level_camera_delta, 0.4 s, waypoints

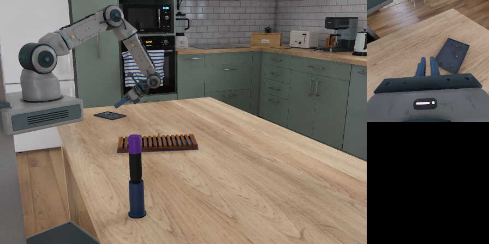R -326 431 1872, -82 57 5, 6 0 100, 11. Base. Camera 513, 0 27 96, 100 0 0

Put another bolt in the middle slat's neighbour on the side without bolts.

R457518576500442500500 B500500500
